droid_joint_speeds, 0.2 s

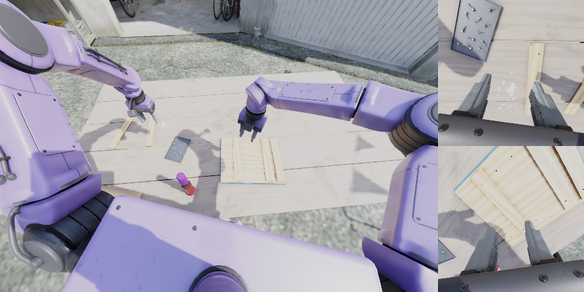R joints 112 16 61 92 92 83 58, 483 -24 957, -6 1 -100, -29 -96 1, 41. L joints 141 22 -15 96 3 -49 3, 489 437 930, -1 -1 -100, -15 99 -1, 58. Torso joints 767. Base. Camera 116 15 1466, 49 11 -86, 22 -97 0

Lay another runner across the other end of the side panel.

[0.00, 0.00, 0.00, 0.00, 0.00, 0.00, 0.00, 0.56, -0.39, 0.26, -0.05, -0.58, 0.13, -0.15, 0.06, 0.38, 0.000, 0.000, 0.000, 0.00]
